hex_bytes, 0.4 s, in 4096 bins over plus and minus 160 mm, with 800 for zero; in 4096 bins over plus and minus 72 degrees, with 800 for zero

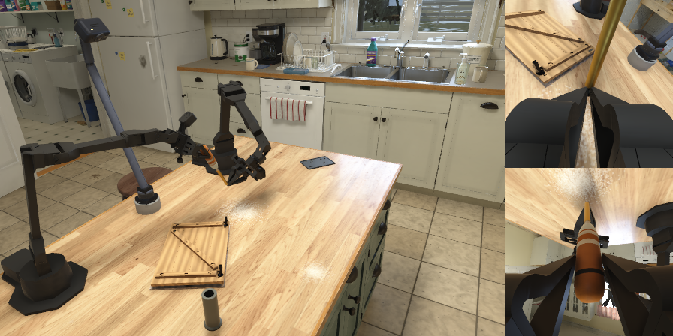R -191 514 1182, 67 57 48, -62 6 79, 31. L -120 662 1228, -71 57 -40, -59 -19 78, 1. Camera 784, -2 44 90, 100 5 0

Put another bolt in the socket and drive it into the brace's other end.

7FD8167FF7FE80080698E80E8037FE7FF80093AFFF
